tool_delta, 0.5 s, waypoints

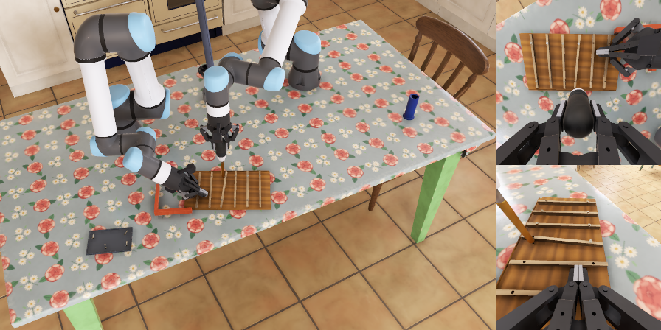R -187 1354 1124, 77 64 0, 1 -1 -100, 0. L -111 1199 1212, 0 100 -4, -100 0 -1, 35. Camera 2151, -1 73 68, 100 1 0

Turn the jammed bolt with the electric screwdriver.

R494500505501502500500 L501500501500500500490
